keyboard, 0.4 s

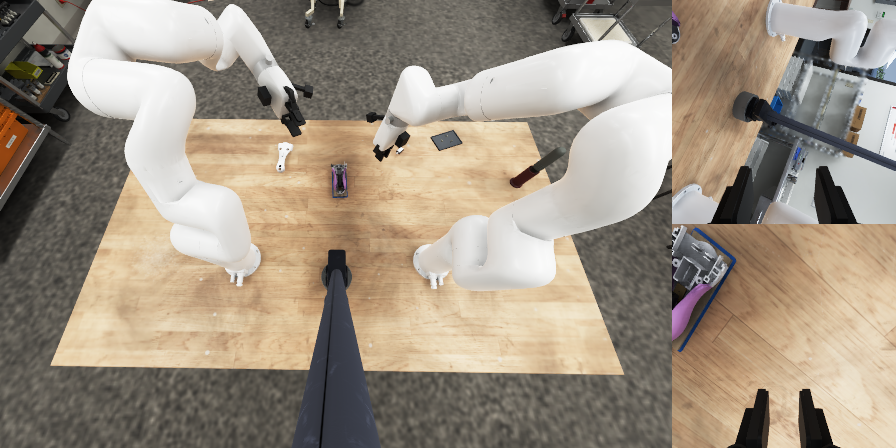R 168 650 526, -10 99 -3, 77 10 63, 21. L -118 500 508, 49 34 -81, 36 -92 -16, 44. Camera 782, 0 93 36, 100 0 0

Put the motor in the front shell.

R> d29 f7 w26 k2 e32 l3
